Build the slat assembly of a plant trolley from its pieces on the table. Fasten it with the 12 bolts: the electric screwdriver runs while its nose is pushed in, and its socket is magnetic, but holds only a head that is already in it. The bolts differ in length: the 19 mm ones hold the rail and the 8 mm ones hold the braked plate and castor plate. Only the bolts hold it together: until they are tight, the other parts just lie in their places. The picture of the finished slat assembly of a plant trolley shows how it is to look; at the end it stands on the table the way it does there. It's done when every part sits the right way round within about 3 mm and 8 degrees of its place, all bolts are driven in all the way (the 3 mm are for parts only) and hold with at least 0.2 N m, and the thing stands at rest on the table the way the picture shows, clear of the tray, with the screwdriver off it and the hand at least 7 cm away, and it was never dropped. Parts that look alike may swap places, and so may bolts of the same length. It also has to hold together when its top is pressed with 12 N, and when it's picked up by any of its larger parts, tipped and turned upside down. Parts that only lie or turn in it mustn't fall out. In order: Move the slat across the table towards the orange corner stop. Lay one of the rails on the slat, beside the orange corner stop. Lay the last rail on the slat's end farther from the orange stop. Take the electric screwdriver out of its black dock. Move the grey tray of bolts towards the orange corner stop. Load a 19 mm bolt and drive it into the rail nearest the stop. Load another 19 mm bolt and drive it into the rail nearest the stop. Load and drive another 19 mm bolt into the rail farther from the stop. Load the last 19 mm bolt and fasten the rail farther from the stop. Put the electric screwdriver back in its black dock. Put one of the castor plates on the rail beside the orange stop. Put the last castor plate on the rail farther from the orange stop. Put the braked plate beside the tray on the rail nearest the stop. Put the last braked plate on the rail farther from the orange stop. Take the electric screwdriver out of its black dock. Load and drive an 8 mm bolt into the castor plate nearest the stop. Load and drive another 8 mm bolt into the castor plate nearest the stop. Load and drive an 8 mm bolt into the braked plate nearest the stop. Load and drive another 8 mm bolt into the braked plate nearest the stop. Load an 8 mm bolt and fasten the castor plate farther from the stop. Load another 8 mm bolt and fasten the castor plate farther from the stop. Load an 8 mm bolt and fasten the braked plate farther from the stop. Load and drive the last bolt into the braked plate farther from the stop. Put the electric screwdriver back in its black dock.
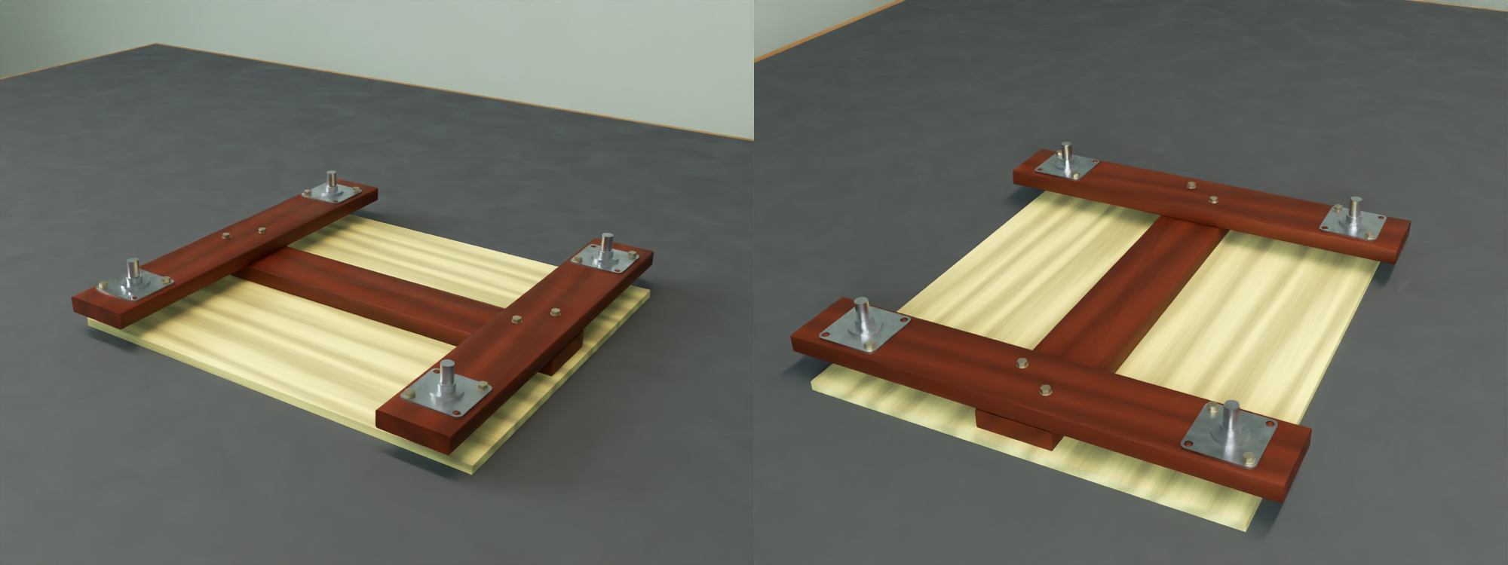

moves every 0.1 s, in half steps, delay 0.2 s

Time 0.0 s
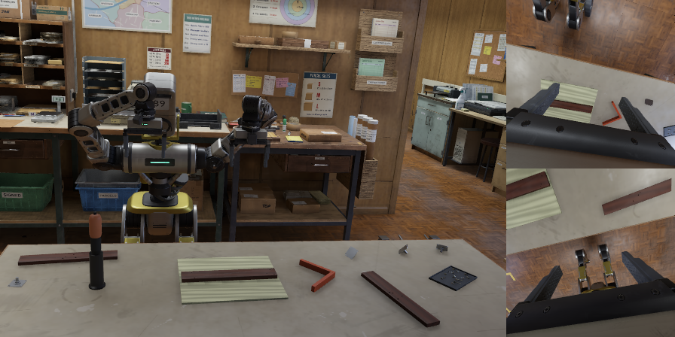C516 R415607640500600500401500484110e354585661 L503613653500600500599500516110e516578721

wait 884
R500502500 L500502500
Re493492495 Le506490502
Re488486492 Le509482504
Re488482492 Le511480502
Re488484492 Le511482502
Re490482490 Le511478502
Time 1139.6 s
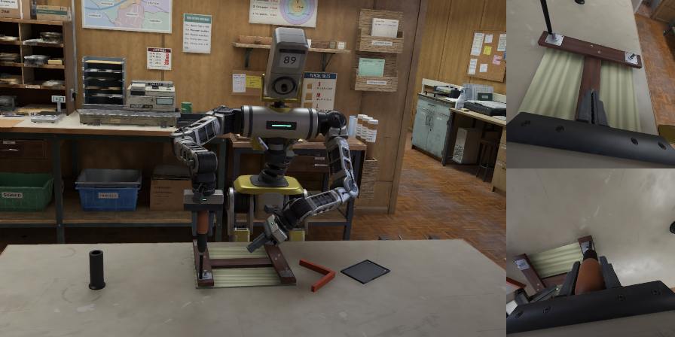C516 R471643570500600500401500487034e447592638 L505672608426567493488497599002e591635667

L494528498
L498522499
L500518500
L499510502
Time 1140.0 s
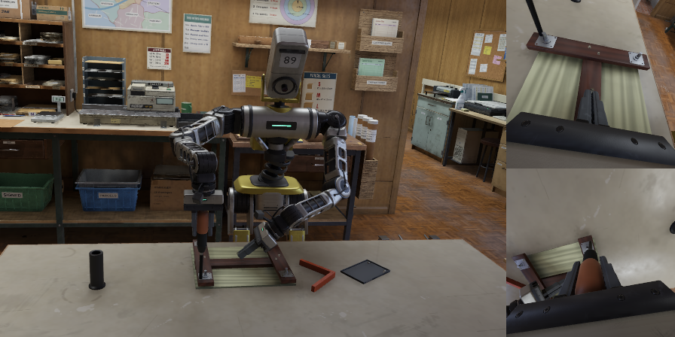C516 R471644570500600500401500486034e447592638 L499678607426567493490500600002e585635667

R500512500 L499506502
L500504500
hold
R500512500
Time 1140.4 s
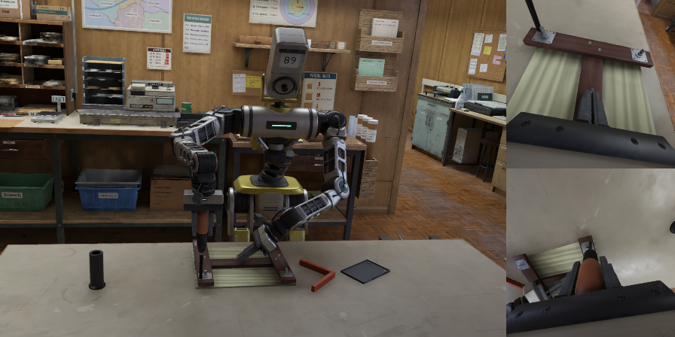C516 R471644570500600500401500487034e447592638 L499681608426567492490500600002e585635668

hold
hold
R500512500
hold
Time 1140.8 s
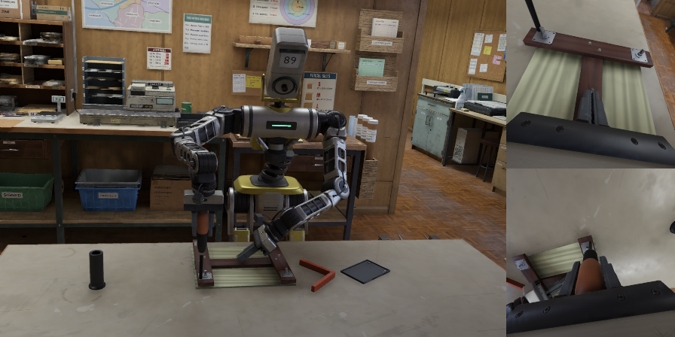C516 R471644570500600500401500487034e447592638 L499681608426566492490501600002e585635668

R500514500
hold
hold
hold
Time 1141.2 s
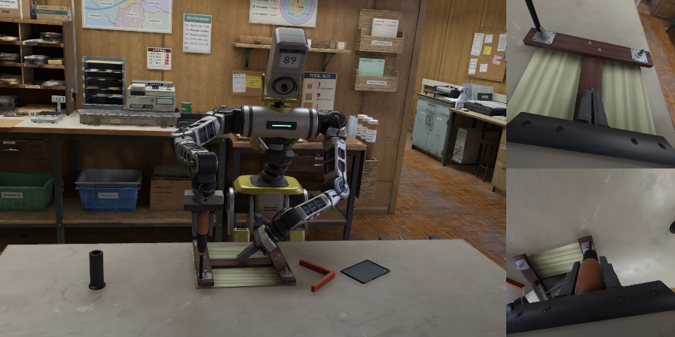C516 R471644570500600500401500487034e447592638 L499681608426566492490501600002e585635668

hold
hold
hold
hold
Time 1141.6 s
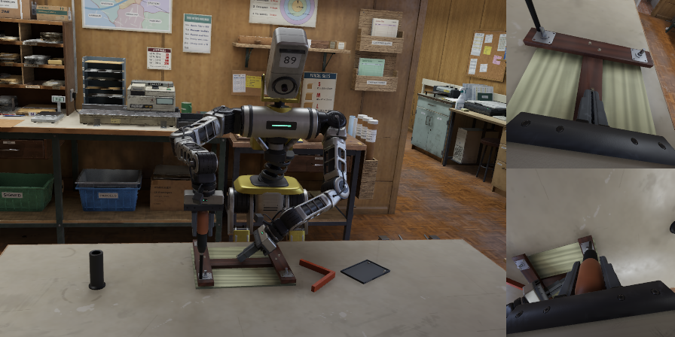C516 R471644570500600500401500487034e447592638 L499681608426566492490501600002e585635668

hold
hold
hold
hold
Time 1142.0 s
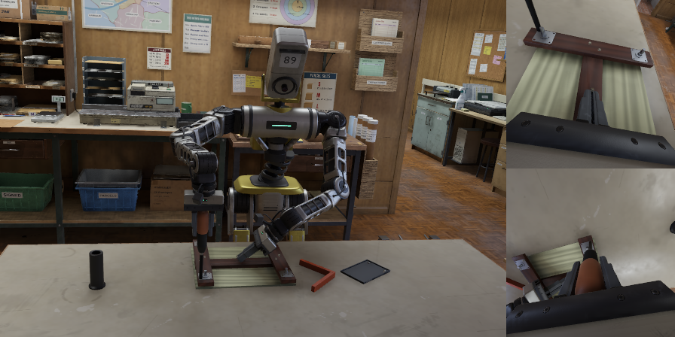C516 R471644570500600500401500487034e447592638 L499681608426566492490501600002e585635668

hold
hold
hold
hold
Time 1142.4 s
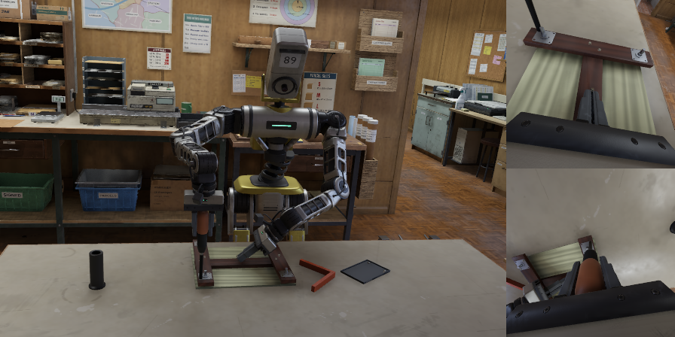C516 R471644570500600500401500487034e447592638 L499681608426566492490501600002e585635668

hold
hold
hold
hold
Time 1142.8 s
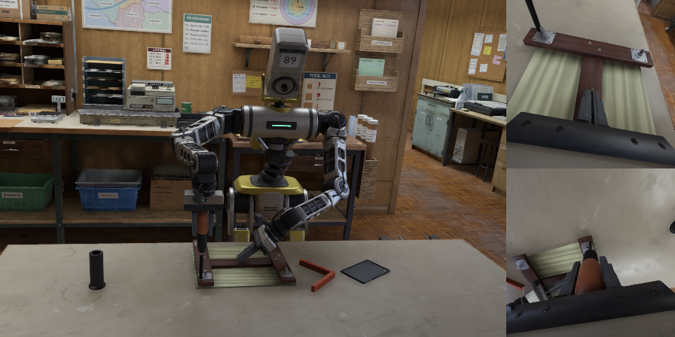C516 R471644570500600500401500487034e447592638 L499681608426566492490501600002e585635668

hold
hold
hold
hold
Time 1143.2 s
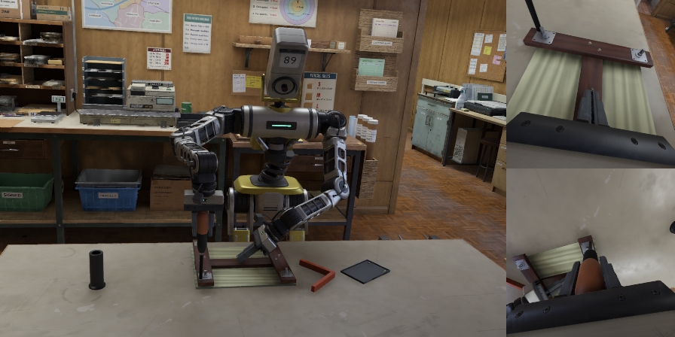C516 R471644570500600500401500487034e447592638 L499681608426566492490501600002e585635668

hold
hold
hold
hold
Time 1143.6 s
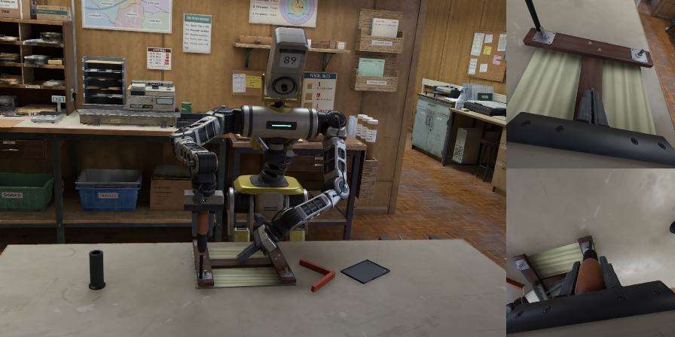C516 R471644570500600500401500487034e447592638 L499681608426566492490501600002e585635668

hold
hold
hold
hold
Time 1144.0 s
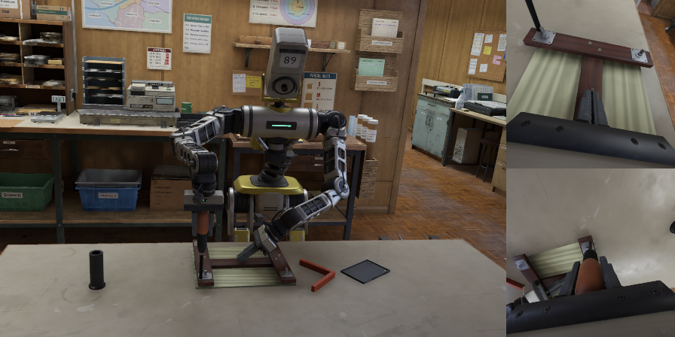C516 R471644570500600500401500487034e447592638 L499681608426566492490501600002e585635668

R500510500
R500506500
R499498502
R499488502
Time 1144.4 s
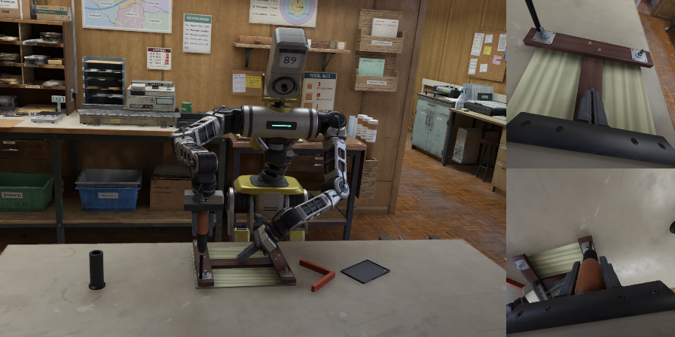C516 R471644570500600500401500487034e447592638 L499681608426566492490500600002e585635668

R502476504 L500500500
R506460509502500497500 L502496501
R521456522502500494500 L505484503
R537466535500500490500 L509470504
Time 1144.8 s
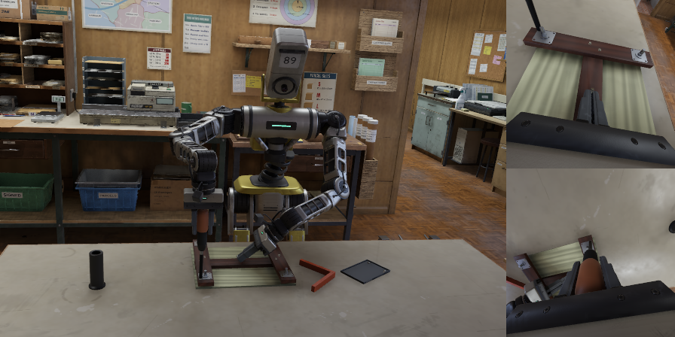C516 R471641570500600500401500487034e446591638 L499681608426567493490500600002e585636668

R553478553501500484500e463504518 L525464512501500498500
R565488568504500481500 L545464523
R571492573502500479500 L564474534499500497500
R576494573502500479500 L576484545501502496500e578518534
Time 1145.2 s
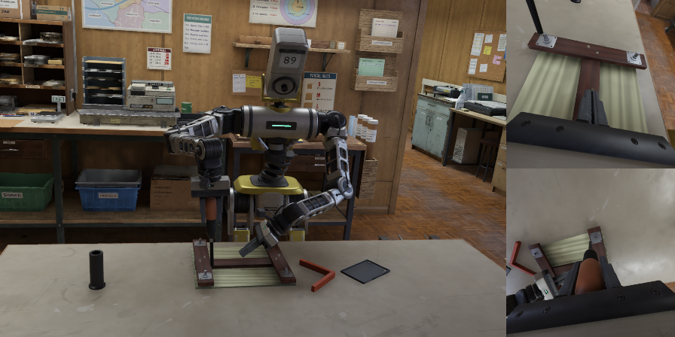C516 R478634578508600501401508487034e441590641 L502675609426567493490500599002e589635668

R576492573503500478500e476516517 L585486549501502496500
R574494577503500478500 L595484548502500497500
R570494579503500478500 L600482549502500497500
R570494582503500478500 L598484548501502496500
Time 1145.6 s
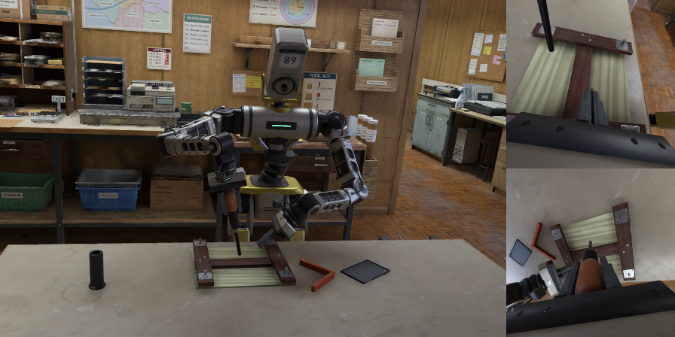C516 R494633593523597502403523487034e435594645 L517671617428569492490501600002e606638674

R571490577503500478500 L597484549501502496500
R572488576503500478500 L597482549501500496500
R573486574503500478500e498512503 L588484545502500497500
R574486572503500478500 L575486539502502497500
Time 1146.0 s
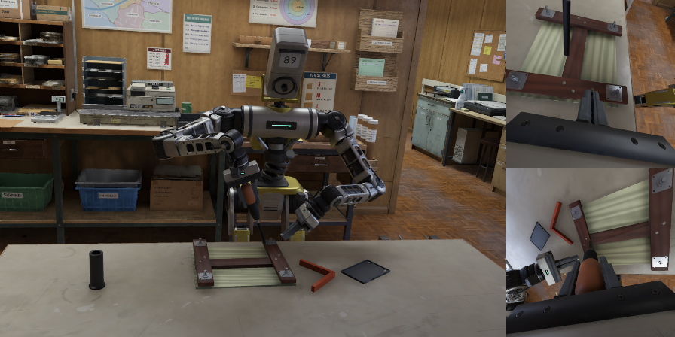C516 R509632610537593504408538488034e431598649 L539667628430572493490501600002e625635685

R568488568505500479500 L553488529
R560490565502498482500 L534492518501500498500
R543492551502498487500 L516498508
R527496531501500491500
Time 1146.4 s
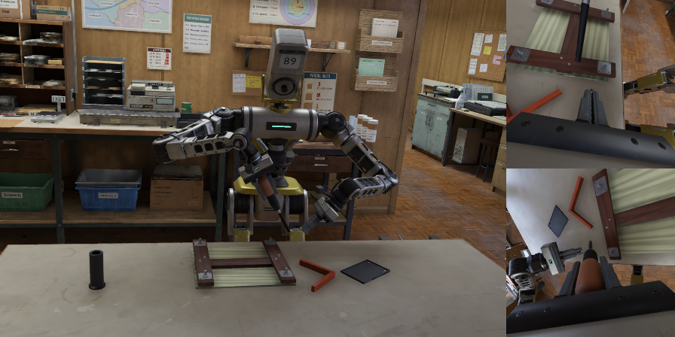C516 R524629626551586506415552489034e432601649 L555664636432573493490500600002e638630695

R513498513 L500500500
R504498505499500497500 L500500500
hold
hold
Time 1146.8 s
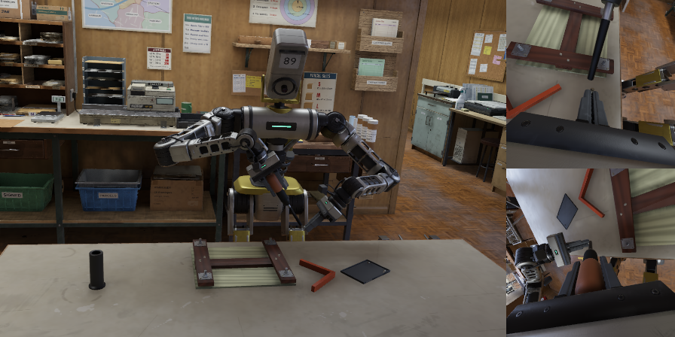C516 R531628633557582506419557489034e433603648 L557663637433574493490500600002e640629696

hold
hold
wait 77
R503500502
R509504504
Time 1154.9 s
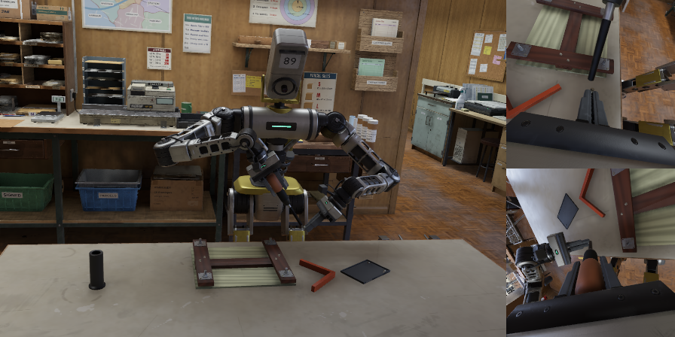C516 R531628633557582506419558489034e433604649 L557663637433574493490500600002e640629696

R512508508
R513510509
R512508508
R509508504 L500498500
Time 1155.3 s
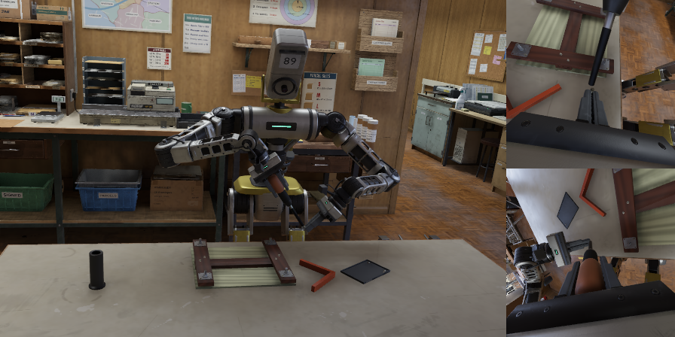C516 R533630634557582506419558489034e434604648 L557663637433574493490500600002e640629696

R506510502
R509512501
R509512501
R509512501
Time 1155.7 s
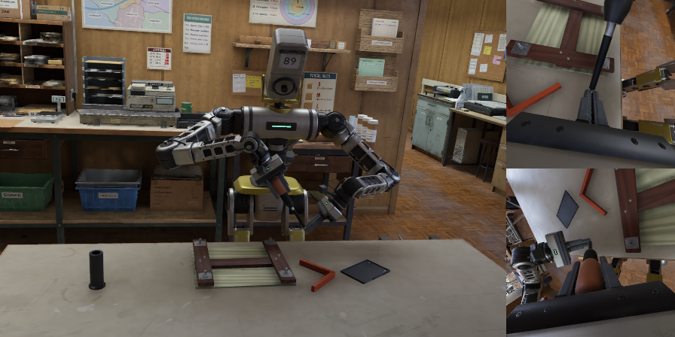C516 R534631635557582506419558489034e435605648 L557664637433574494490500599002e640629697

R507512500
hold
R504508501 L491490499498502511500
L490492500497502522500
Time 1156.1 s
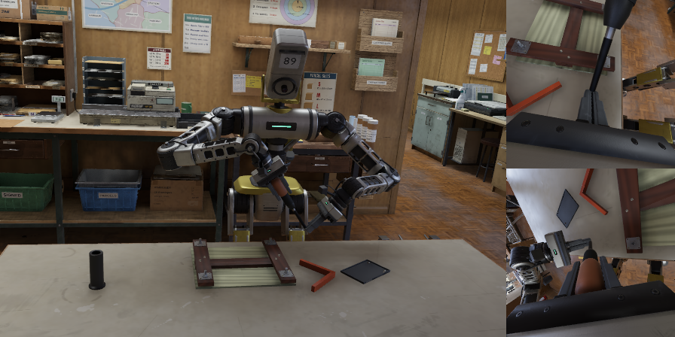C516 R536633635558581507419558489034e436606647 L558664637434575493490500599002e640629697

L490492500497500529500
R503504499 L487492501495500533500
L488494499495500528500
hold
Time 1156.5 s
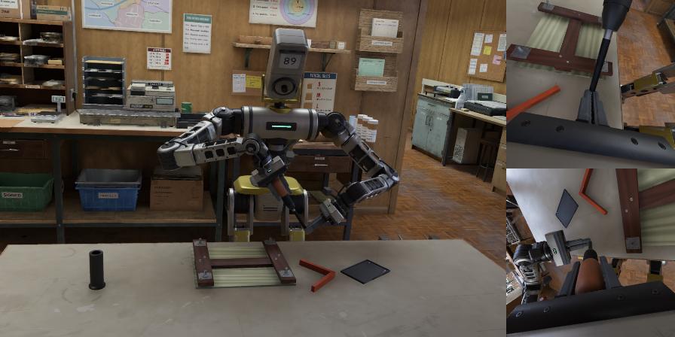C516 R536633635557582507419557489034e436606647 L557664637425565493490499600002e640630700

R501500498
R496492499
R494490498
R496494499
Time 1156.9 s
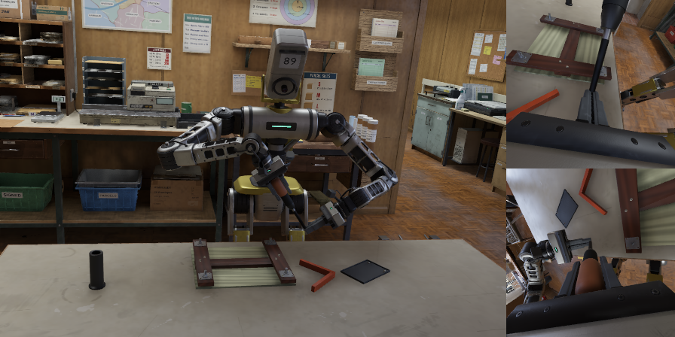C516 R535632635557582507419557489034e436606647 L557665637419558492490500600002e640632703

R498496499
hold
hold
hold
hold
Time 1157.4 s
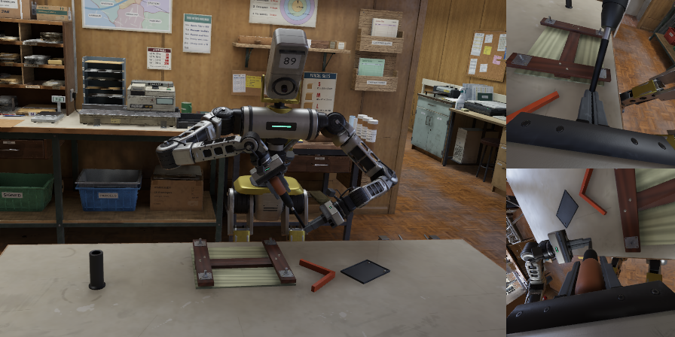C516 R534631635557582506419558489034e435606648 L556664637419558492490500600001e639632703

hold
hold
hold
hold
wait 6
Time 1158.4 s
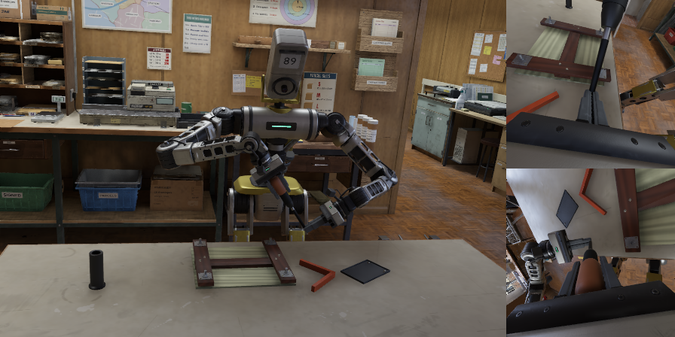C516 R534631635557582507419558489034e435605648 L556664637419557492490500600002e639632703

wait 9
L499500502500500500514
hold
hold
hold
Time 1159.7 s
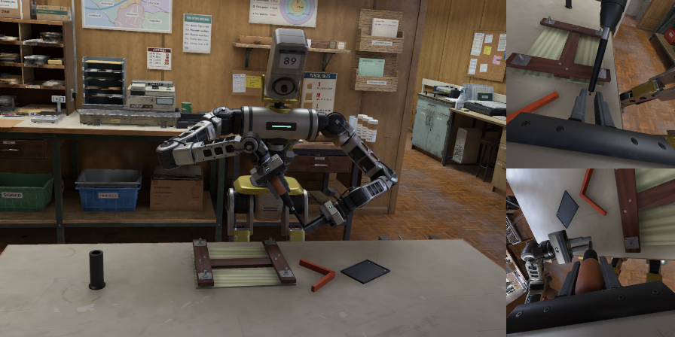C516 R534631635557582506419558489034e435605648 L556664638419557492490500600016e639632703

L503500499
R502498501 L507496500
R498496499 L514492500500500500503
R490494493499500502500 L529492500502498497500
R476492481499500504500 L543494498505492489497
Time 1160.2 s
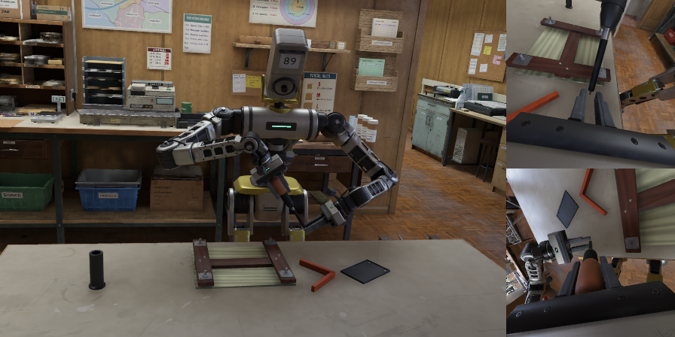C516 R535631635557582506419558489034e435606648 L557663638419558492490500600016e640632703

R459492465500500510500 L563500490509486480500
R444494447499500516500 L580510482513480470494
R433498435496500519500 L592524478518474459504
R429500430497500522500e491470499 L600534478520470453500
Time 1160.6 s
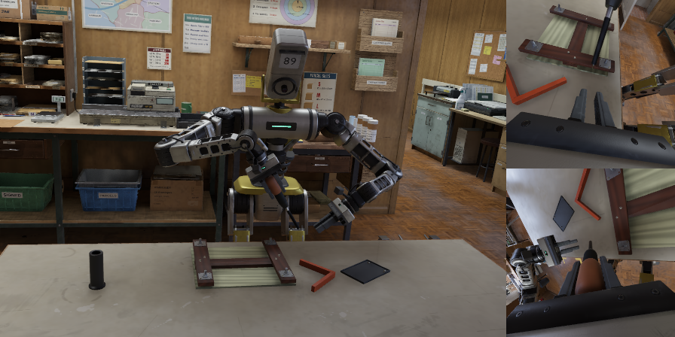C516 R528630630553585506416553489034e433604648 L568663636426566489483497598012e644627704

R426502430499500523500 L604540479521468449500
R425504432498500525500 L607540478522468450497
R424506431496500524500 L606536480522468450500
R424506427496500524500 L602532482521470451492
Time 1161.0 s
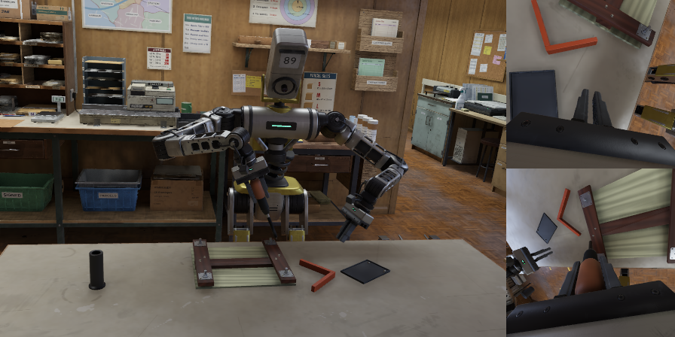C516 R513630615538592505408538488034e432598648 L589670632456589488459492591010e648620702

R425506422497500522500 L591528487518474456500
R426504420497500522500 L573524489515478464500
R423506421498500525500 L550518491511484473500
R426506423496500524500 L529510493507490483500
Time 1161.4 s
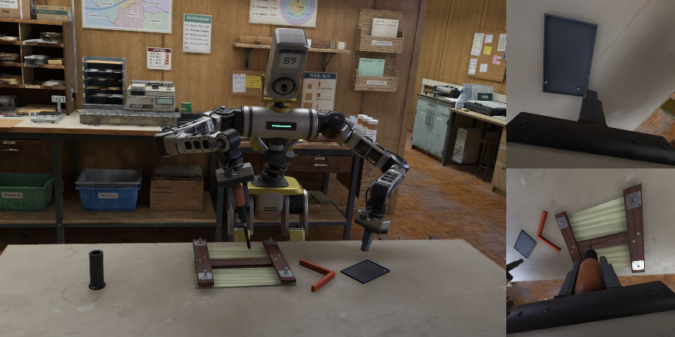C516 R496632599522598503403522487034e433595646 L610677628489599496439497579000e647618696

R434504431495500521500 L514506497
R445502443498500518500e526480484
R462500460498500513500 L500500500
R478500475497500508500
